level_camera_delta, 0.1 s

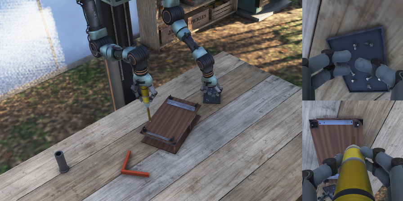R -102 990 1241, 5 100 3, -89 3 46, 24, tips 0 -21 145, 12 19 146, -12 20 146. L 246 1222 1520, 19 98 2, -87 16 46, 5, tips 0 12 129, 12 -10 130, -12 -10 131. Base. Camera 2012, -5 63 78, 100 8 0

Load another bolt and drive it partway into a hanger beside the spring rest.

R491505493496505505485t500524489i500481493m500480492 L500500500500500500501t500500500i500500500m500499499 B500500500
